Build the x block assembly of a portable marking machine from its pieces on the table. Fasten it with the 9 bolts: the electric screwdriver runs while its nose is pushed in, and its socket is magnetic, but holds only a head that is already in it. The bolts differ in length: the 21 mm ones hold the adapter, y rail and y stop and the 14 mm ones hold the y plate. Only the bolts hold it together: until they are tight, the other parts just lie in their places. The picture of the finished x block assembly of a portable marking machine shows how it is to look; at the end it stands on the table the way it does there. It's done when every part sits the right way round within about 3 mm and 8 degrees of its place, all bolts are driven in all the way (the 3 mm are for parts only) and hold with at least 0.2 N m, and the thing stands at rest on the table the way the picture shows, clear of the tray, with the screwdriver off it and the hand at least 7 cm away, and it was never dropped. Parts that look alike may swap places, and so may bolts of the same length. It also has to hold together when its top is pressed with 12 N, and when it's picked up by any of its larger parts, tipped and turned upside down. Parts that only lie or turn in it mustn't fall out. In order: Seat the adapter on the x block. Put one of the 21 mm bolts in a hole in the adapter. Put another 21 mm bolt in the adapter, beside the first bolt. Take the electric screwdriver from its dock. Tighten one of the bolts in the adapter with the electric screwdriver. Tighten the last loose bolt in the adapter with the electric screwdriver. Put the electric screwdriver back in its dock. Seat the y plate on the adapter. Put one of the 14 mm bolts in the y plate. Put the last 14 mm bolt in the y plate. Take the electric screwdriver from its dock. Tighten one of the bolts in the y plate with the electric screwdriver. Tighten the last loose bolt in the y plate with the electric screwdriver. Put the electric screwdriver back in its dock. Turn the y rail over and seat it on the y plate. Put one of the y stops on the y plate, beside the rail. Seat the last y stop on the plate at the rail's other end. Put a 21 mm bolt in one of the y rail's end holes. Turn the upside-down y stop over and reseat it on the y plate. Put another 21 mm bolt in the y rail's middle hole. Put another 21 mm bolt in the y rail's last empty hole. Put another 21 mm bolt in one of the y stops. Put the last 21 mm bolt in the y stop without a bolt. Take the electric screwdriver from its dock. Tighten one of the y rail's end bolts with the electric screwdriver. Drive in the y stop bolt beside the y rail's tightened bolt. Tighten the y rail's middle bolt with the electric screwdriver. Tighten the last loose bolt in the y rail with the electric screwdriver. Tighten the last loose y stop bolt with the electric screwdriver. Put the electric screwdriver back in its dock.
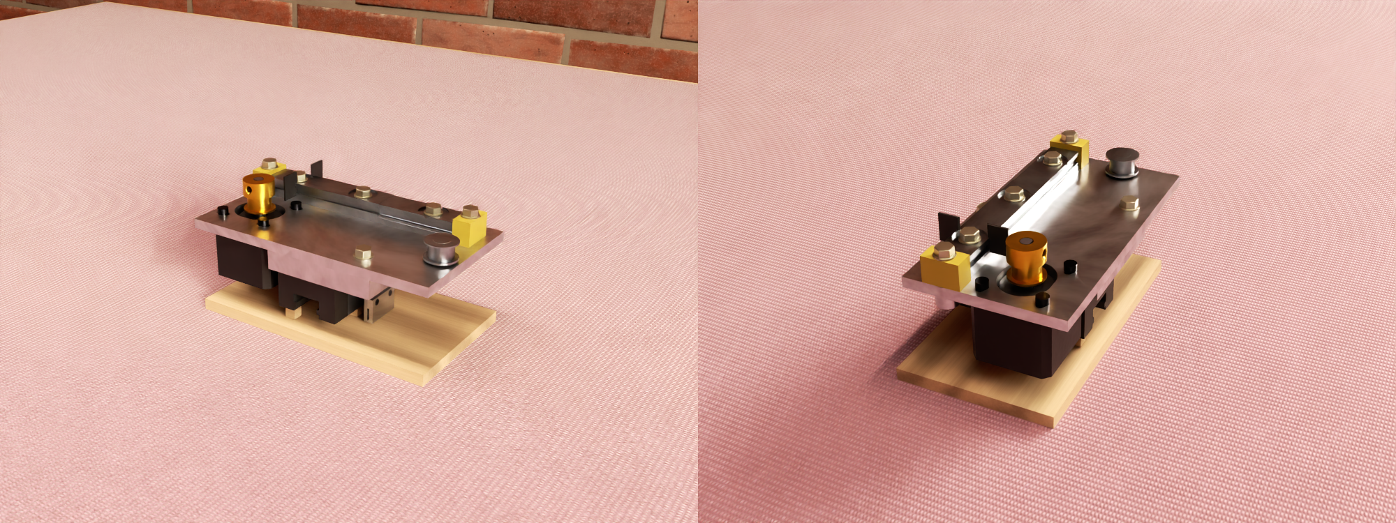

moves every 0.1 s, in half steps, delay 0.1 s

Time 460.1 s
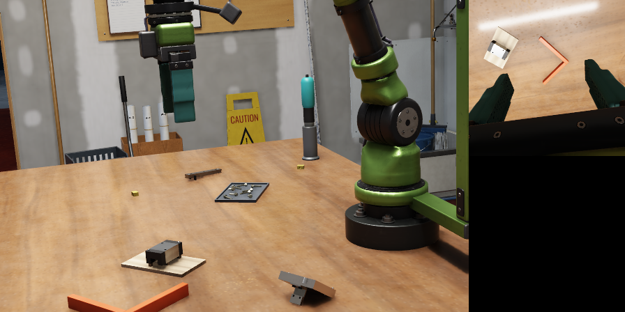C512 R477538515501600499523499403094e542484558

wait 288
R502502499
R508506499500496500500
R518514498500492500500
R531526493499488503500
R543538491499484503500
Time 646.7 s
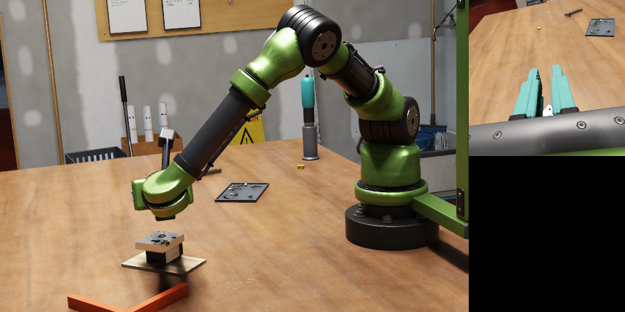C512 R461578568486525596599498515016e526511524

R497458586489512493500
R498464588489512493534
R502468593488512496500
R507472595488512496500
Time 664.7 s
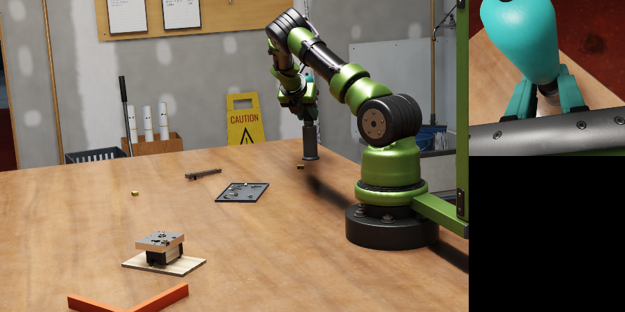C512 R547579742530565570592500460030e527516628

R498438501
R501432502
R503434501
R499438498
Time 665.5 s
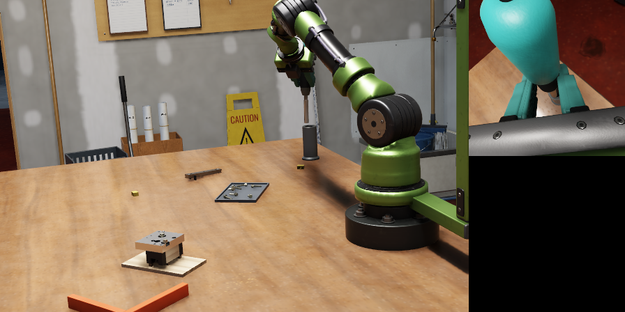C512 R545556740529566569592501460030e531507623

R441494447491500510500
R432498435489500510500
R429506426487502511500
R432512423484502510500
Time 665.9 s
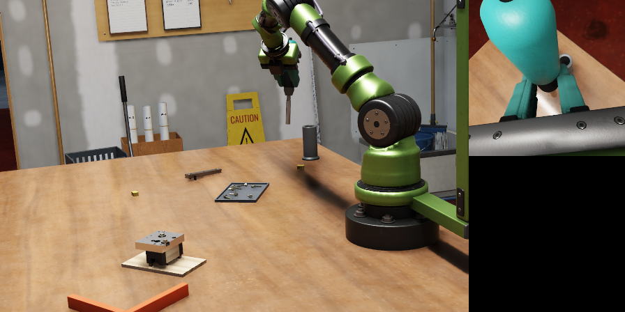C512 R532555728525573564591505459030e528503616

R433514420486500509500
R436512417486500507500
R437510414486498507500
R438510412487498505500
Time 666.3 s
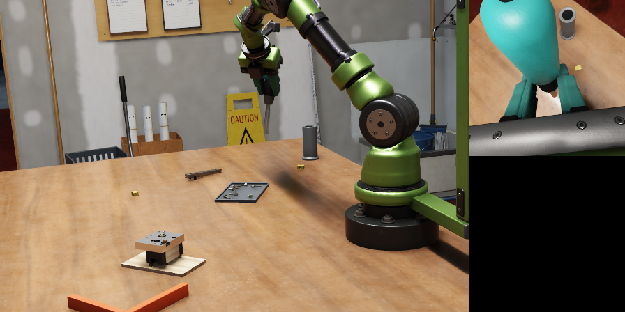C512 R518558710520581556591506458030e525497605

R443508412488498502500e492484448
R445506413488496502500
R449504410488496502500
R449506406489494500500
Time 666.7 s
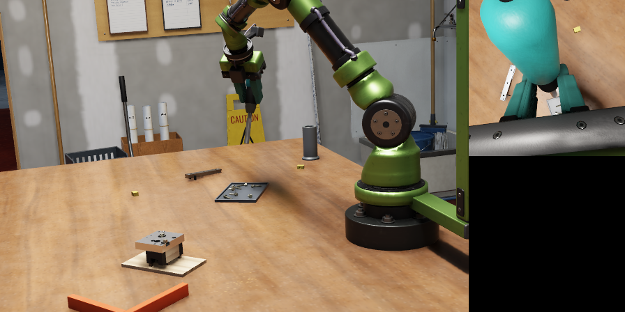C512 R506560692516586549592505460030e525493594

R454506406490494497500
R461506408490492497500
R463504409492492496500
R461504408494490496500
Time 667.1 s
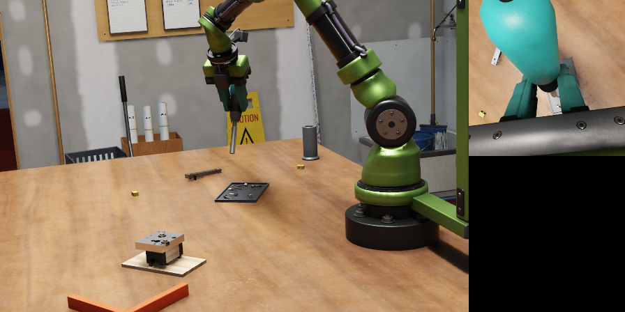C512 R497561671515589544594501465030e528489584

R461504408497488492500e513490453
R462502407500486494500
R464502405500484494500
R465500402502482493500
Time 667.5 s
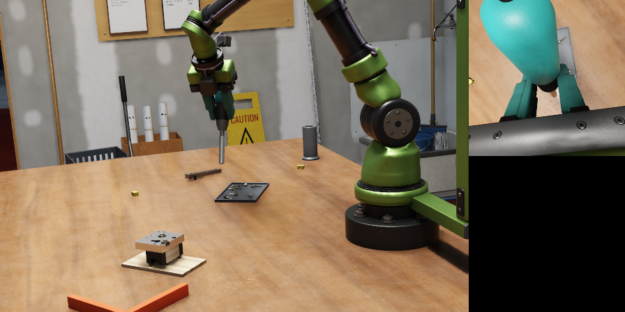C512 R489562652515589544596497474030e531486574

R464502405506480494500
R462502407507480495500
R463500409509478495500
R463498409511474496500
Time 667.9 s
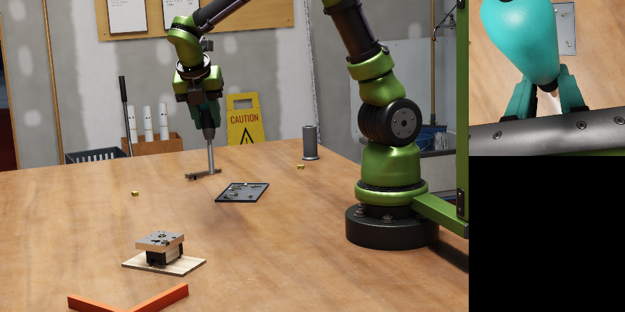C512 R482563631512586549599493488030e537484567

R463498409513472500500
R463498409513472502500
R463500409513470502500e516500469
R461500410513468502500
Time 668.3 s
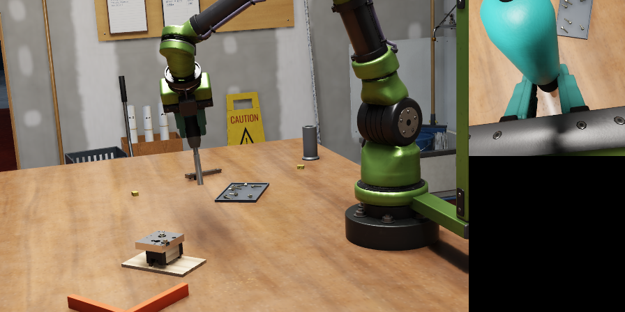C512 R474562612501581559599493508030e542483562

R463500409512468504500
R467498408513466506500
R471496406512466509500
R472496406510466509500
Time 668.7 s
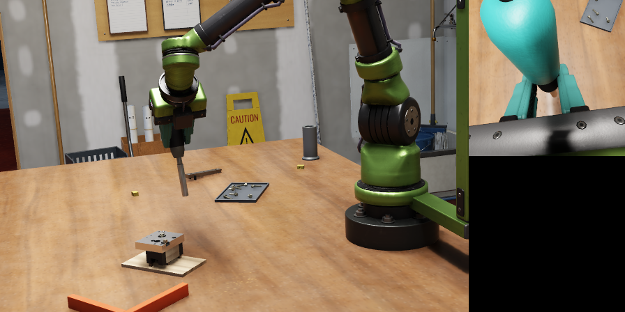C512 R467562592483575564595495531030e545483556

R474496403510468509500
R479498401510468509500
R484502408507470508500
R487508417505472507500
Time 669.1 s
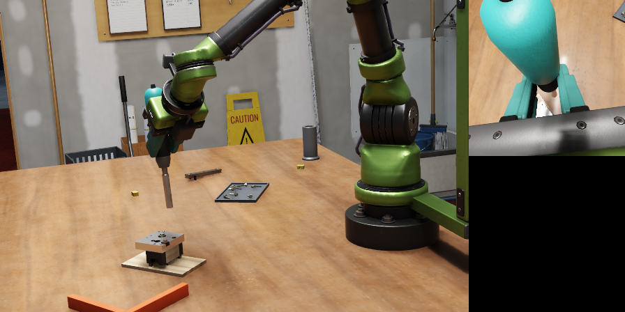C512 R463562571463568563585498553030e548483552

R492514435502478506500
R496516455502486506500
R497514474501492504500
R498512490
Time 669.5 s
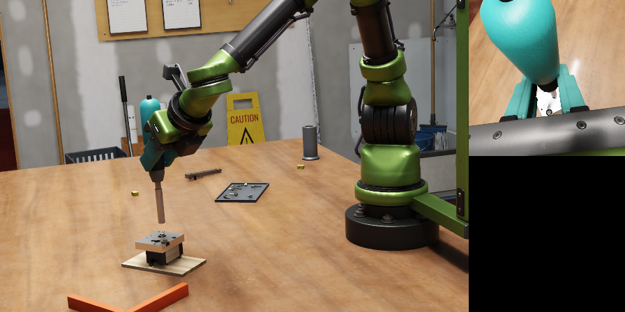C512 R461565559451565558577500564030e550484548

hold
hold
R500498500
hold
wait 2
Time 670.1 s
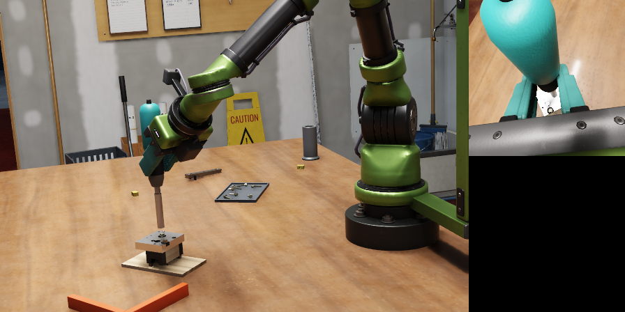C512 R461567559451565558576500565030e549485547

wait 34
R500500500
R501504502
R501508504
R501510504
R501508502
R500506500
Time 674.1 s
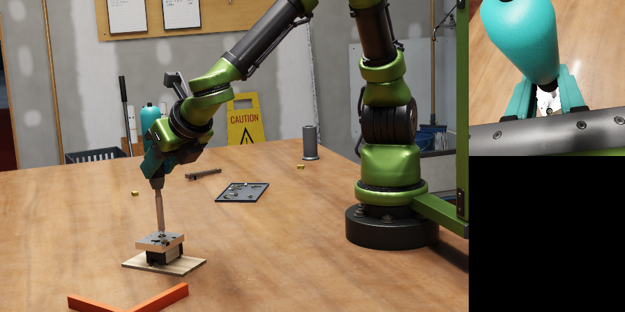C512 R461568559451565558576500564030e549485546

R499506498
R500506500
R502504499
R502506499
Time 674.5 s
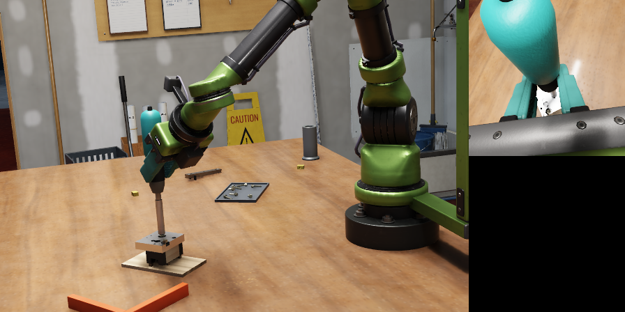C512 R461570559451565558576500565030e548485546

R502508499
R503508501
R503508501
R503510501
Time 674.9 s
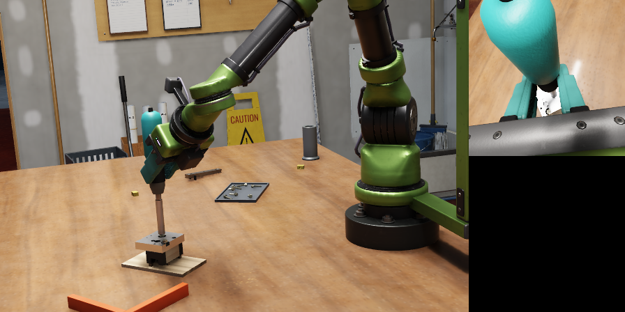C512 R461570559451565558576501564030e548486545

hold
R503512501
R502512499
R502512499
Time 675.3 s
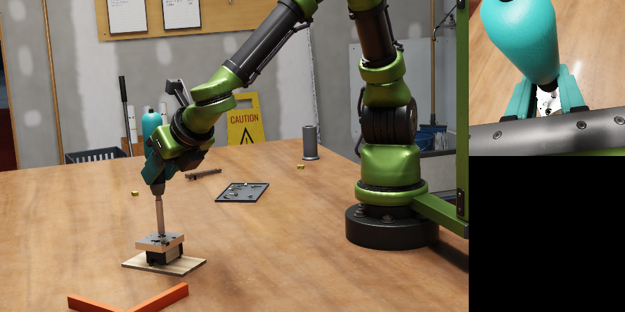C512 R461571559450564558576501565030e548486545

R502514499
hold
hold
hold
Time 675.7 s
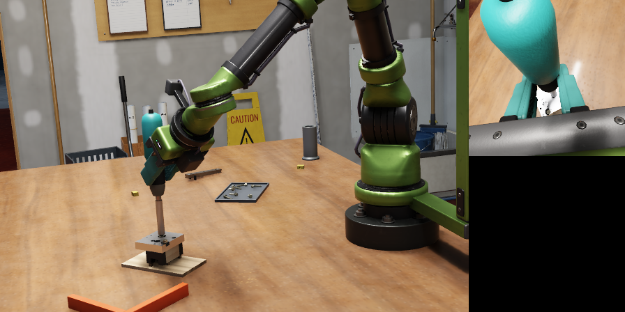C512 R461571559450564559576500564030e548486544

R503514501
hold
hold
hold
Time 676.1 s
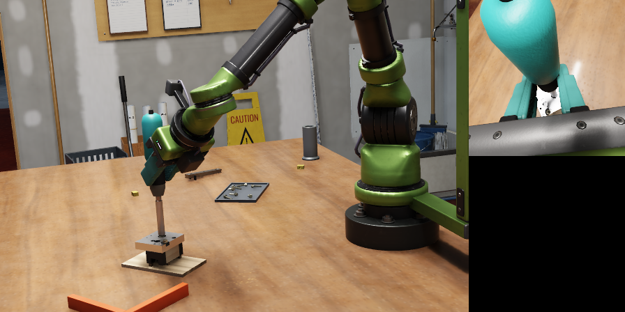C512 R461571559450564559576500564030e548486544

R503514501
hold
R503514501
hold
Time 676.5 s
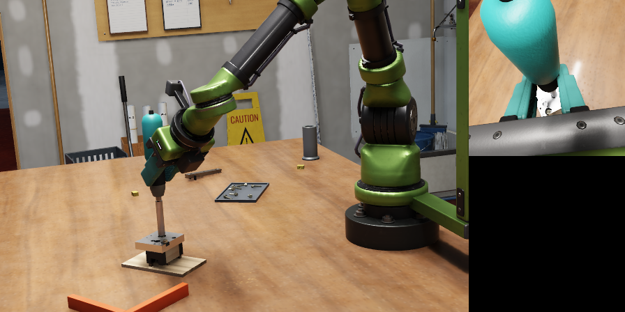C512 R461571559450564559576500564030e548486544

hold
R503514501
hold
R503514501
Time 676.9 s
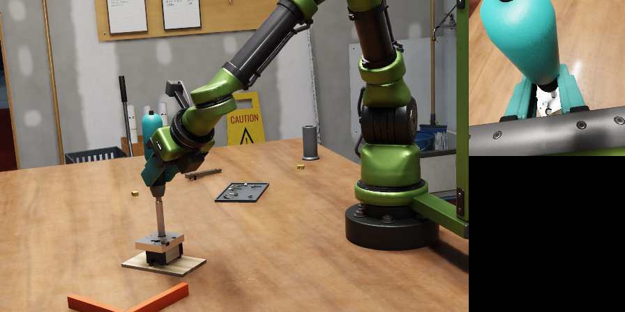C512 R461571559450564559576500564030e548486544

hold
hold
R503514501
hold
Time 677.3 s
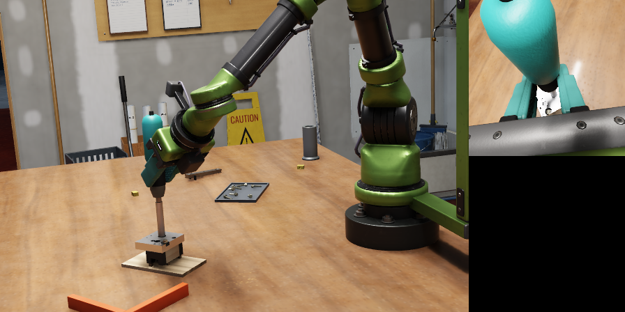C512 R461572559450564558576501564030e547486544

hold
R503510501
R503512501
R503514501
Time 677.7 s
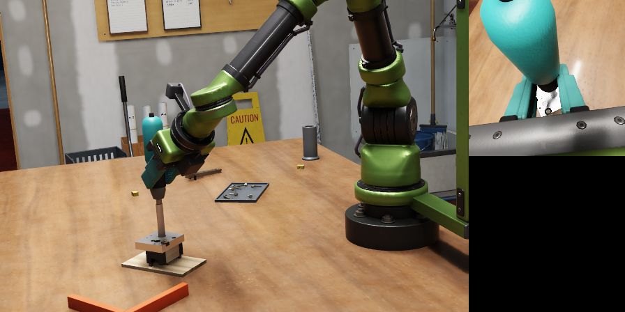C512 R461572559450564558576501565030e547486544

hold
hold
R503514501
hold
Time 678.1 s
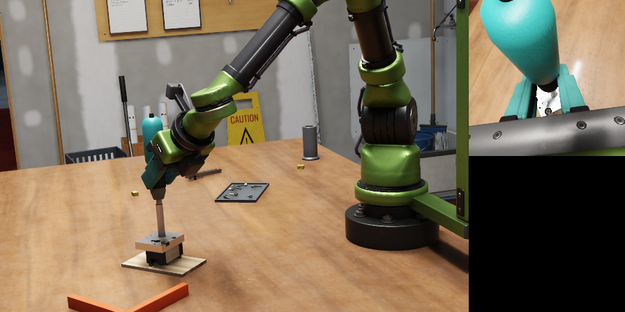C512 R461573559450564558576500564030e547487544

hold
R503514501
hold
hold
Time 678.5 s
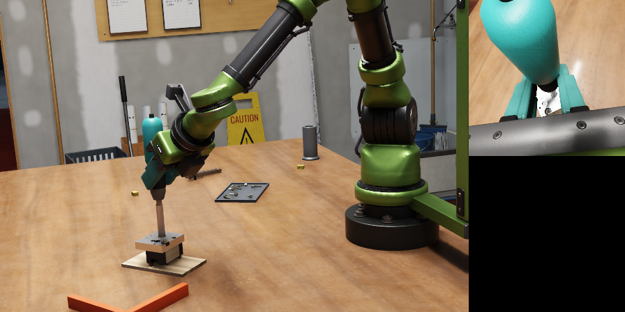C512 R461573559450564558576500564030e547487543

R503514501
hold
R503514501
hold
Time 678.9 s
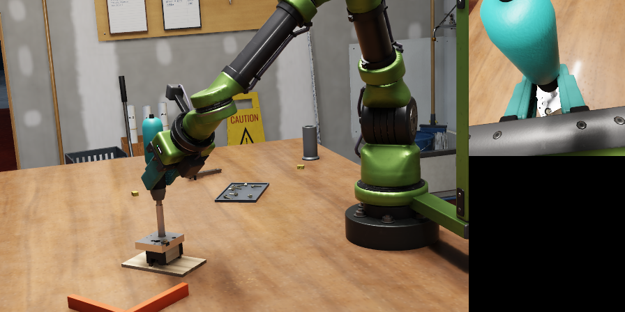C512 R461573559450564558576500564030e547487543

hold
R503514501
hold
hold
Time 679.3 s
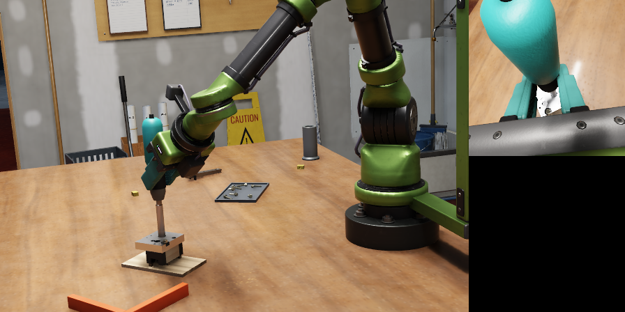C512 R461573559450564559576500565030e547487543

hold
hold
hold
Re462492554
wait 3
